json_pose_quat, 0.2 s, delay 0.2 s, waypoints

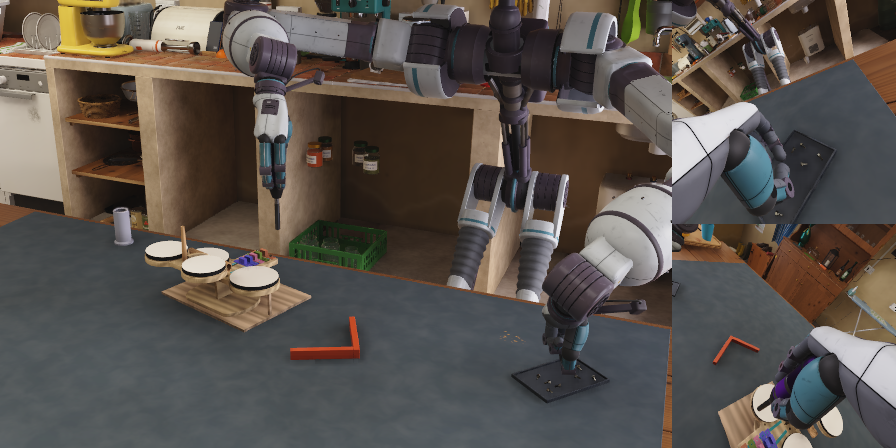R 677 -317 1040, -3 -1 -100, 94 34 -3, 25, tips 22 35 153, 33 80 154, 9 81 154. L 731 305 789, -4 2 -100, 91 41 -3, 0, tips 24 -45 133, 27 -72 135, 9 -54 93. Base. Camera 2017 472 1547, -84 -41 -37, -44 90 0
{"right": {"position": [0.677, -0.317, 1.040], "rotation": [0.011, -0.573, -0.819, 0.011], "gripper": 0.025, "thumb": [0.022, 0.035, 0.153], "index": [0.033, 0.080, 0.154], "middle": [0.009, 0.081, 0.154]}, "left": {"position": [0.731, 0.305, 0.789], "rotation": [0.023, -0.544, -0.839, 0.002], "gripper": 0.000, "thumb": [0.024, -0.045, 0.133], "index": [0.027, -0.072, 0.135], "middle": [0.009, -0.054, 0.093]}, "base": [0.000, 0.000, 0.000]}

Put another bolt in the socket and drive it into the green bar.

{"right": {"position": [0.676, -0.317, 1.041], "rotation": [0.012, -0.578, -0.816, 0.008], "gripper": 0.010, "thumb": [0.024, 0.057, 0.146], "index": [0.032, 0.070, 0.151], "middle": [0.009, 0.068, 0.149]}, "left": {"rotation": [0.023, -0.540, -0.841, 0.004], "middle": [0.009, -0.055, 0.092]}, "base": [0.001, 0.000, 0.000]}
